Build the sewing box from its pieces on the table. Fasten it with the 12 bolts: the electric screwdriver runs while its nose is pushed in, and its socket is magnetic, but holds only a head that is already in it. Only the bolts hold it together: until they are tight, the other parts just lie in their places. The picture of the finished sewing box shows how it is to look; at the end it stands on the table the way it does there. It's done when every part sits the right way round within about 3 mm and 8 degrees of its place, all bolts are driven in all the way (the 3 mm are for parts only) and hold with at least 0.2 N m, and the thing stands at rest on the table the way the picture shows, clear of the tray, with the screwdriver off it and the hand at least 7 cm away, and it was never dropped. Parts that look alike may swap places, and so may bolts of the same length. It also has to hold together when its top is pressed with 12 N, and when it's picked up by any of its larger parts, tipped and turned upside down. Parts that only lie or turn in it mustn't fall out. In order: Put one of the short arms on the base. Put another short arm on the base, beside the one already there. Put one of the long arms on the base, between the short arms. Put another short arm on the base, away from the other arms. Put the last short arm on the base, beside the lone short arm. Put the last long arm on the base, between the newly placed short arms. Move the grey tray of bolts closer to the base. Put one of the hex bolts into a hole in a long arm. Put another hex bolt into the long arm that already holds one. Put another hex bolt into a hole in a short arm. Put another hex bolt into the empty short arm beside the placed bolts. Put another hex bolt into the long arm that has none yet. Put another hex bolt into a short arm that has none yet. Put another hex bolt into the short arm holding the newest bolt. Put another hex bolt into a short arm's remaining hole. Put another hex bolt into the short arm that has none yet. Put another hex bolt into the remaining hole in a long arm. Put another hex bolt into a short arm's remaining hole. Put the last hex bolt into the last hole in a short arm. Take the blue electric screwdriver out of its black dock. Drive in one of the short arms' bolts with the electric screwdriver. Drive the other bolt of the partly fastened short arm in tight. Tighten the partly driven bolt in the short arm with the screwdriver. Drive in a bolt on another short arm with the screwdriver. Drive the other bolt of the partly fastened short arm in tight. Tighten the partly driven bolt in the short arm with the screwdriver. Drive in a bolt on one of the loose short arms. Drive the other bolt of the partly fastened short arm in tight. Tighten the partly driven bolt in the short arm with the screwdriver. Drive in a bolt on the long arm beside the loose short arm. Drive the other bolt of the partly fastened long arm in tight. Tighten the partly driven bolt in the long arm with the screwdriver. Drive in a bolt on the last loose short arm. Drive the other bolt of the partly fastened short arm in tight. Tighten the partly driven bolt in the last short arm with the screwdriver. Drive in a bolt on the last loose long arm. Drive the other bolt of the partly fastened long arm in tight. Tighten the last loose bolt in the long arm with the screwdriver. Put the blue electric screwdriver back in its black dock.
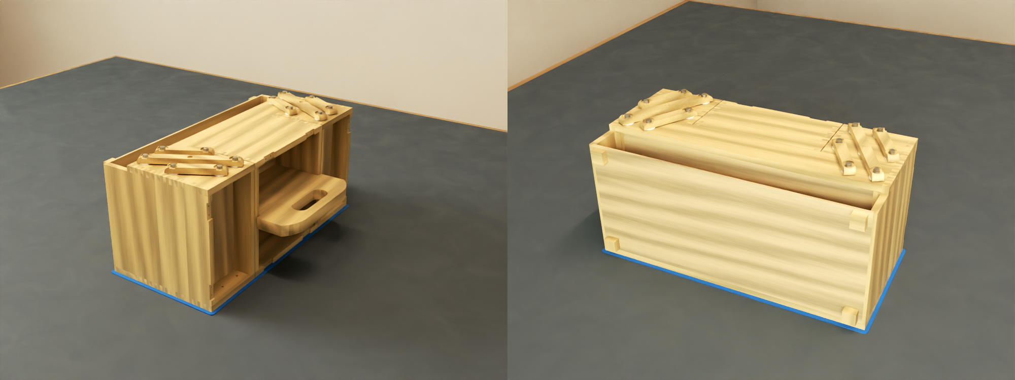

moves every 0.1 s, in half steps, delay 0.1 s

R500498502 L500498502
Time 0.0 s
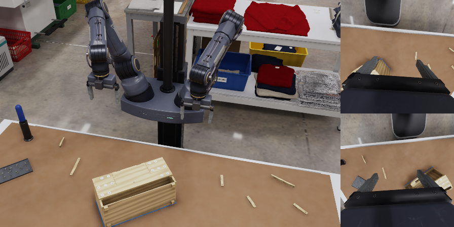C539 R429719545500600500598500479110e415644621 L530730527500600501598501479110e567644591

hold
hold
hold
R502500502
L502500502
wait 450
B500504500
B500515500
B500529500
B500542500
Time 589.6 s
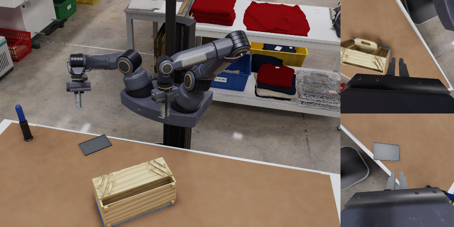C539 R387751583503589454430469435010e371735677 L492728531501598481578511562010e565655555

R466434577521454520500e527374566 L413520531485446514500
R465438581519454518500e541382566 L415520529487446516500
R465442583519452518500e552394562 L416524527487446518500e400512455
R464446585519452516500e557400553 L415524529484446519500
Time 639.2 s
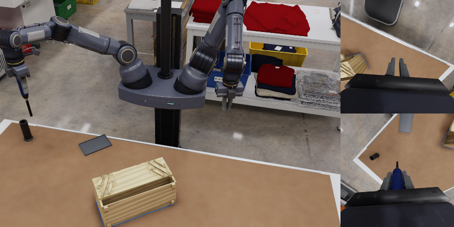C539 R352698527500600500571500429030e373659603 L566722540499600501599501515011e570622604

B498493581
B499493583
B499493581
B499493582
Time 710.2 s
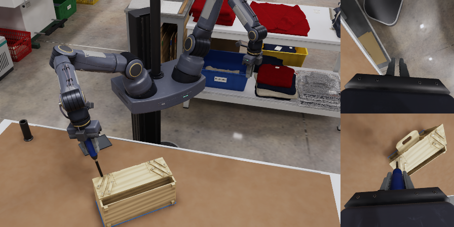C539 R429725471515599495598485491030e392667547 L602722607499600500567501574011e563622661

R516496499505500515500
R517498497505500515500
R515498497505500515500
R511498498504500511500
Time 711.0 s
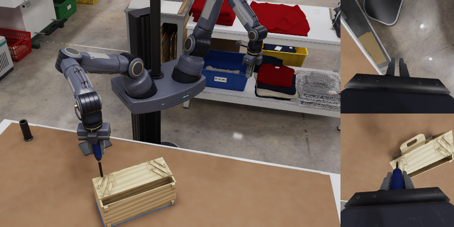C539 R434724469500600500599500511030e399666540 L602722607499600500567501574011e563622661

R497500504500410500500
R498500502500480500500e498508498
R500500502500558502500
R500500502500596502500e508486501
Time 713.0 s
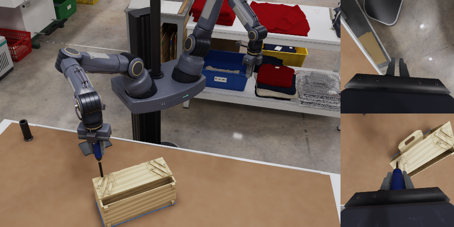C539 R434725469501600500600499490030e399666540 L602722607499600500567501574011e563622661

R497498504502474502500
R497498504500438502500
R500498502500412500500
R500498502500406500500
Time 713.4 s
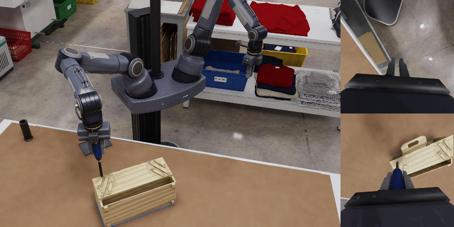C539 R434724469500600500596500528030e399667540 L602722607499600500567501574011e563622661

R502498502500428502500
R500498502500498502500
R500496502500562502500
R500496502500590500500
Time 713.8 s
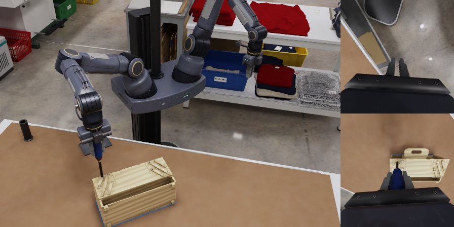C539 R434724469500600500593500536030e399666540 L602722607499600500567501574011e563622661

R502498502500594500500
R500498502500594500500
R499498504500596500500
R499500504500596500500
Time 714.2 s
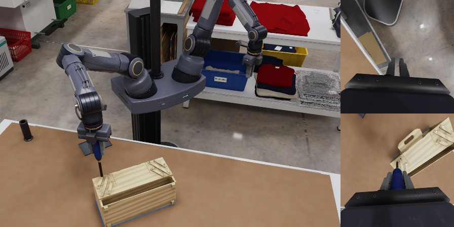C539 R434724469500600500595500467030e402660541 L602722607499600500567501574011e563622661

R499500504500594500500
R499500504502560500500
R499498504502486502500
R498498502500430502500
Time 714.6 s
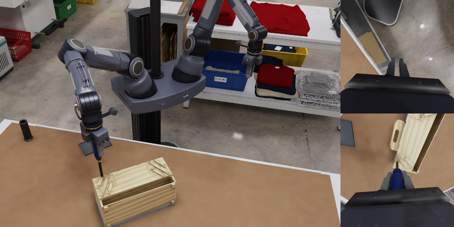C539 R434724469501600500577500437030e404658541 L602722607499600500567501574011e563622661

R498498502500406502500
R498498502500412500500
R499498504500444500500
hold
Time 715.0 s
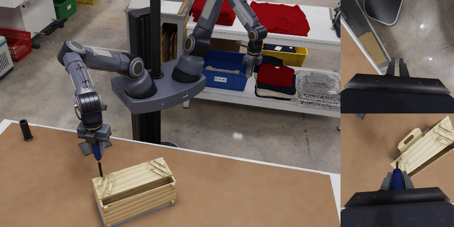C539 R433725469500600501599500487030e403659541 L602722607499600500567501574011e563622661

R502496502
hold
hold
hold
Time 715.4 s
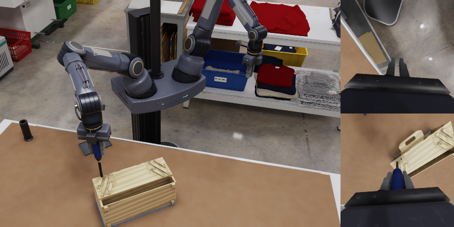C539 R434725469500600501600500490030e403659541 L602722607499600500567501574011e563622661

hold
hold
R500498502
R497498504
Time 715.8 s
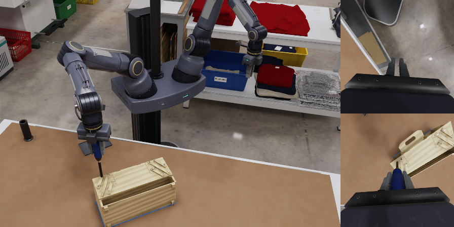C539 R434725469500600500600500490030e403659541 L602722607499600500567501574011e563622661

R497498504
R497498504
hold
hold
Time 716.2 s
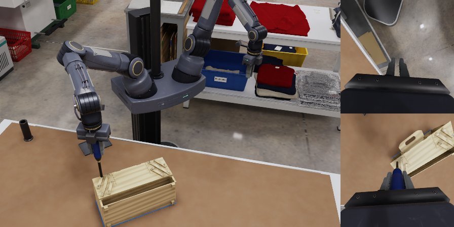C539 R433725469501600500600499490030e402659541 L602722607499600500567501574011e563622661

hold
hold
hold
hold
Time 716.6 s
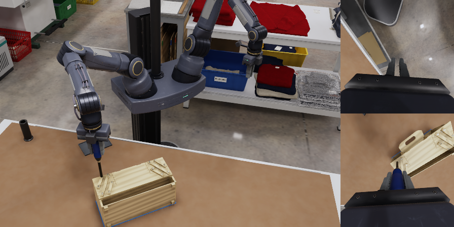C539 R433725469501600500600499490030e402659541 L602722607499600500567501574011e563622661

hold
R502498502
hold
hold
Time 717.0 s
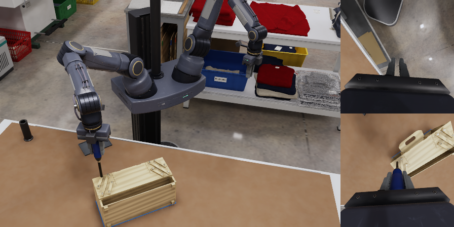C539 R433725469500600500600500490030e403659541 L602722607499600500567501574011e563622661

hold
R500500502
hold
hold
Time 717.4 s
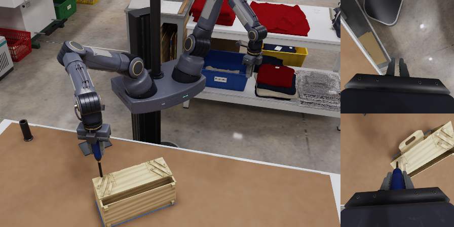C539 R433725469500600500600500490030e403659541 L602722607499600500567501574011e563622661

R500498502
R502498502
hold
hold
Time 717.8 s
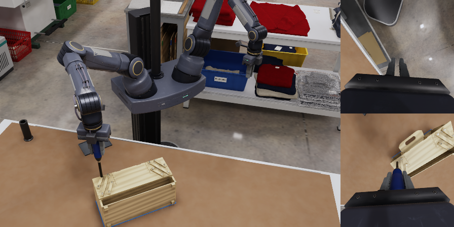C539 R434725469500600501600500490030e403659541 L602722607499600500567501574011e563622661

R501498504
hold
R501498504
R501498504
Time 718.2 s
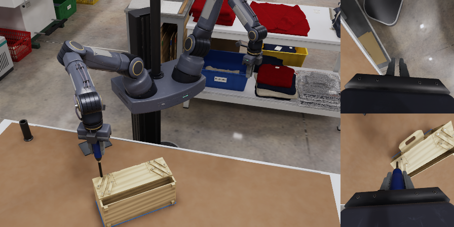C539 R434725469500600500600500490030e403659541 L602722607499600500567501574011e563622661

R499498504
R497498504
R498498502
R498498500
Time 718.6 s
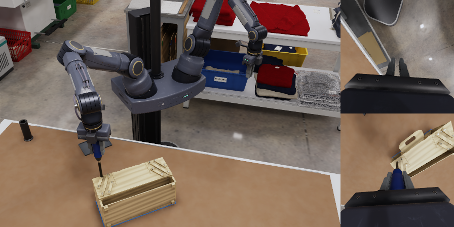C539 R433725469501600500600499490030e402659541 L602722607499600500567501574011e563622661

R500498498
R502498498
hold
R504498503
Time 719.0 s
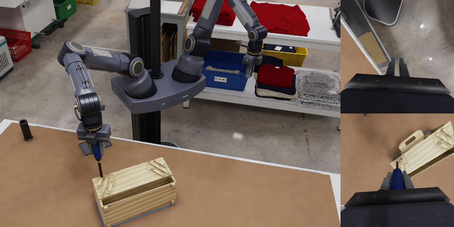C539 R434725469500600501600500490030e403660540 L602722607499600500567501574011e563622661

R503498505
hold
hold
hold
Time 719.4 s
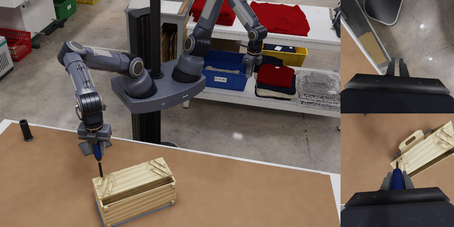C539 R434725469499600501600501490030e403659541 L602722607499600500567501574011e563622661

hold
hold
hold
hold
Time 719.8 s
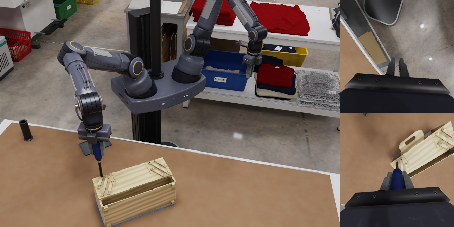C539 R434725469499600501600501490030e403659541 L602722607499600500567501574011e563622661

hold
hold
R502502502
R499506504
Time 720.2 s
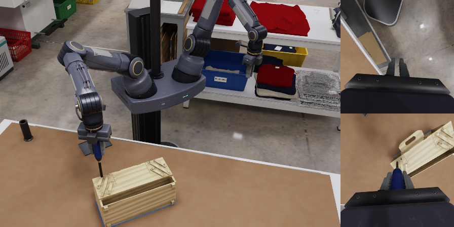C539 R434725469499600501600501490030e403659541 L602722607499600500567501574011e563622661

R499508504
R500508502
R500508502
hold
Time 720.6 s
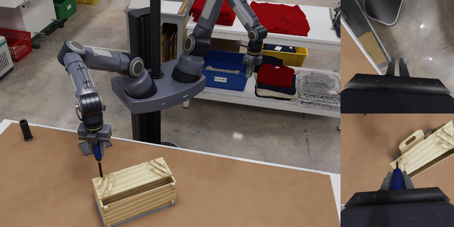C539 R434726469499600500600501490030e403659541 L602722607499600500567501574011e563622661

hold
hold
hold
R500506502
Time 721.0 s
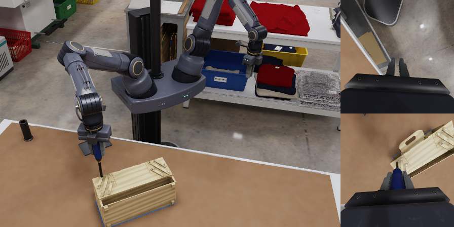C539 R434726469499600500600501490030e403659541 L602722607499600500567501574011e563622661

hold
hold
R500506502
hold
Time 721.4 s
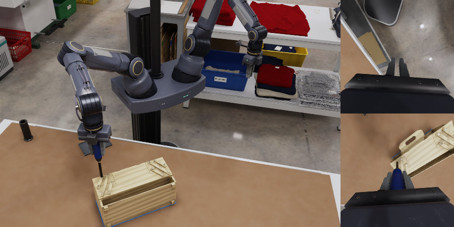C539 R434726469499600500600501490030e403659541 L602722607499600500567501574011e563622661

R500508502
hold
hold
hold
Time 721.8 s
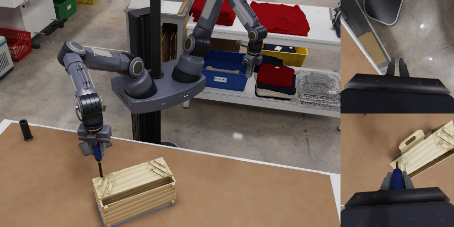C539 R434726469500600501600501490030e403660540 L602722607499600500567501574011e563622661

hold
hold
R499508504
hold
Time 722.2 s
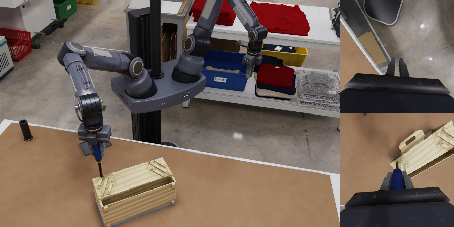C539 R434726469500600501600501490030e403660540 L602722607499600500567501574011e563622661

hold
hold
hold
hold
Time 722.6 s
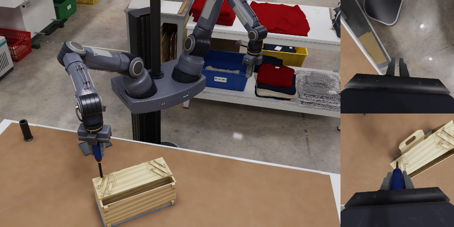C539 R434726469500600500600500490030e403660541 L602722607499600500567501574011e563622661

R500508502
hold
hold
hold
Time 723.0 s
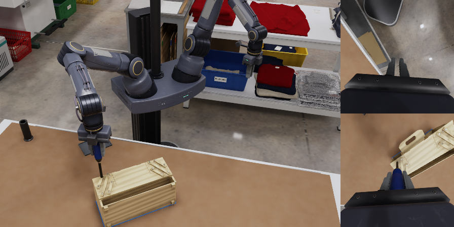C539 R434727469500600500600500490030e403660541 L602722607499600500567501574011e563622661

hold
hold
hold
hold
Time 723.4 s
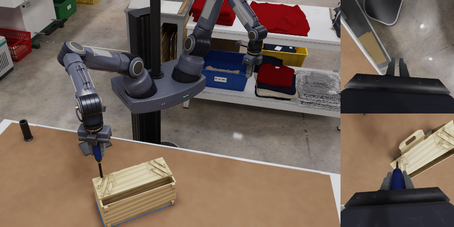C539 R434727469500600500600500490030e403660541 L602722607499600500567501574011e563622661

R500508502
hold
hold
hold
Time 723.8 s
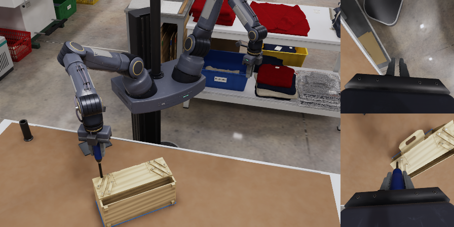C539 R434727469500600501600500490030e403660540 L602722607499600500567501574011e563622661

hold
R499508504
hold
hold
